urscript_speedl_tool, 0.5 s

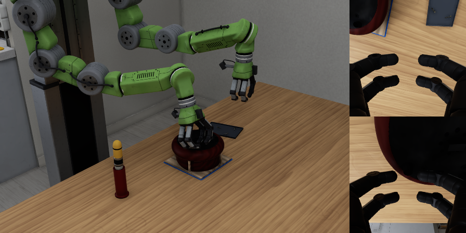R 53 776 1364, 22 94 -24, 70 2 72, 27, tips 18 -22 131, 18 22 131, -18 21 131, -18 -21 131. L 223 672 1522, 0 100 0, 45 0 89, 26, tips 18 21 130, 18 -21 130, -18 -20 130, -18 21 130. Base. Camera 883, -2 43 90, 100 4 0

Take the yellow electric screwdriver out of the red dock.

speedl(in_tool([-0.011, -0.003, -0.029, 0.00, 0.00, 0.00]), a=5) # right
rq_move(199) # right
set_thumb([0.000, 0.000, 0.000]) # right
set_index([0.000, 0.000, 0.000]) # right
set_middle([0.000, 0.000, 0.000]) # right
set_ring([0.000, 0.000, 0.000]) # right
speedl(in_tool([0.000, 0.000, 0.000, 0.00, 0.00, 0.00]), a=5) # left
rq_move(202) # left
set_thumb([0.000, 0.000, 0.000]) # left
set_index([0.000, 0.000, 0.000]) # left
set_middle([0.000, 0.000, 0.000]) # left
set_ring([0.000, 0.000, 0.000]) # left
set_base([0.000, 0.000, 0.000])
